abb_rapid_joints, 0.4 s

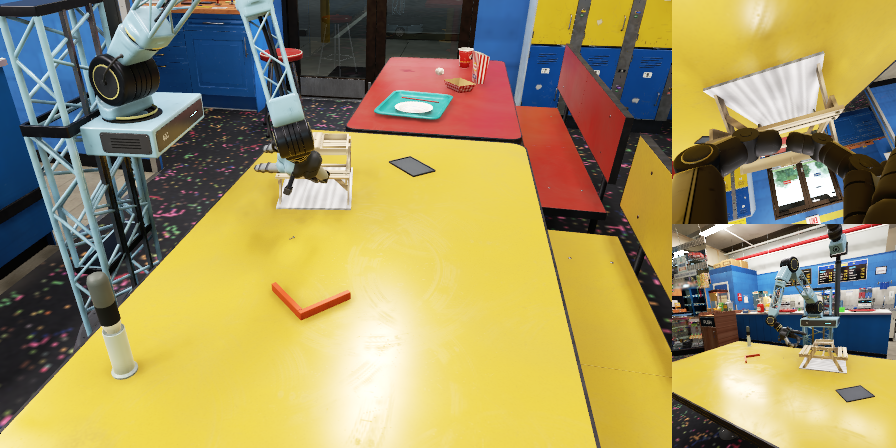R joints 18 41 -6 120 52 62 127, 545 -12 132, -8 74 -67, -96 12 26, 4, tips 0 -15 158, 30 124 157, 0 12 160, -30 124 157. Torso joints 511. Base. Camera 825 -1326 729, -12 86 -49, 99 14 -1
MoveAbsJ [18.0,41.4,-6.2,119.7,52.0,62.2,126.6], vmax, fine, tool0;
g_MoveTo 3.7;
Set_thumb [0.0,-14.6,157.5];
Set_index [30.3,124.3,157.2];
Set_middle [0.0,12.4,159.7];
Set_ring [-30.3,124.3,156.9];
Set_torso [510.7];
Set_base [0.0,0.0,0.0];

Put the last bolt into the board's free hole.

MoveAbsJ [11.2,38.5,-14.2,125.1,55.7,42.4,139.9], vmax, fine, tool0;
g_MoveTo 3.8;
Set_thumb [0.0,-14.8,157.6];
Set_index [30.3,124.2,157.6];
Set_middle [0.0,12.5,159.6];
Set_ring [-30.3,124.2,157.5];
Set_base [0.0,0.1,0.0];
